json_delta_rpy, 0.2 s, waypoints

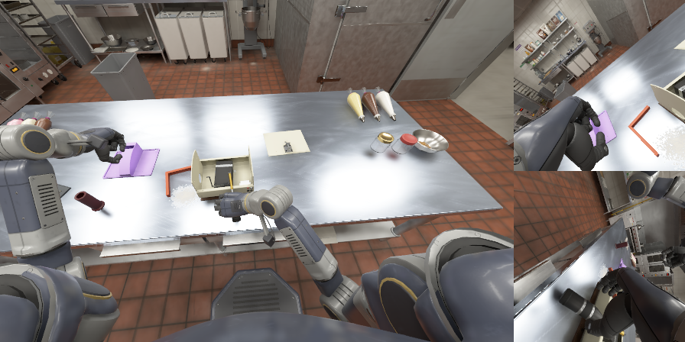R 373 58 97, 50 6 -86, -12 99 0, 57, tips 15 11 125, 21 83 125, 4 84 126, -12 84 121, -28 86 109. L 504 397 263, 14 0 -99, -99 0 -14, 3, tips 18 -34 106, 18 -60 108, 6 -44 74, -10 -40 66, -21 -39 60. Base. Camera 106 -4 673, 59 -5 -80, -7 -100 0

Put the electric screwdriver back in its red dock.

{"right": {"position": {"x": 8.7, "y": 2.2, "z": -13.7}, "rotation": {"roll": -0.5, "pitch": 1.1, "yaw": 0.0}, "thumb": {"thumb_x": 0.2, "thumb_y": -0.3, "thumb_z": 0.0}, "index": {"index_x": 0.0, "index_y": 0.1, "index_z": 0.0}, "middle": {"middle_x": 0.0, "middle_y": 0.4, "middle_z": 0.0}, "ring": {"ring_x": 0.0, "ring_y": -0.2, "ring_z": 0.0}, "little": {"little_x": 0.1, "little_y": -0.2, "little_z": 0.0}}, "left": {"position": {"x": 0.1, "y": 0.0, "z": -0.1}, "rotation": {"roll": 0.1, "pitch": 0.0, "yaw": 0.0}, "grip": 0.03, "thumb": {"thumb_x": 0.1, "thumb_y": 0.0, "thumb_z": 0.0}, "index": {"index_x": -0.3, "index_y": 0.8, "index_z": 0.0}, "middle": {"middle_x": -0.1, "middle_y": -0.1, "middle_z": -0.7}, "ring": {"ring_x": 0.0, "ring_y": -0.7, "ring_z": -0.9}, "little": {"little_x": 0.2, "little_y": 0.0, "little_z": -0.3}}, "base": {"forward": 0.0, "left": -0.1, "turn_left": 0.0}}
